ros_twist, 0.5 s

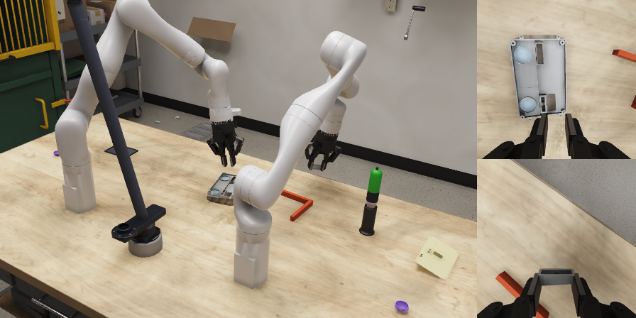R 607 -278 102, 1 19 -98, 58 -80 -15, 36. L 389 -40 143, 1 -18 -98, 18 -97 18, 21. Camera -912 -861 917, 77 46 -45, 52 -85 2

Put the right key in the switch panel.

right_twist: {linear: {x: -0.055, y: 0.118, z: 0.093}, angular: {x: 0.42, y: -0.25, z: 0.77}}
right_gripper: {position: 0.027}
left_twist: {linear: {x: 0.133, y: -0.013, z: 0.113}, angular: {x: -0.55, y: -0.04, z: -0.16}}
left_gripper: {position: 0.027}
